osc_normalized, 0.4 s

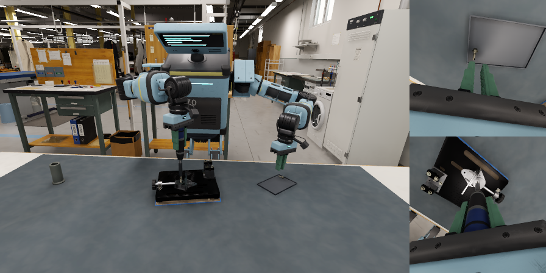R 582 -18 968, 0 0 -100, 86 -51 0, 31. L 424 400 815, 1 -6 -100, 55 -83 5, 13. Base. Camera 1337 122 1271, -94 -6 -33, -7 100 1

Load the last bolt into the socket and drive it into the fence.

[0.000, 0.000, 0.000, 0.000, 0.000, 0.000, 1.00, 0.004, 0.039, -0.066, 0.068, 0.019, 0.098, 0.77, 0.000, 0.000, 0.000]
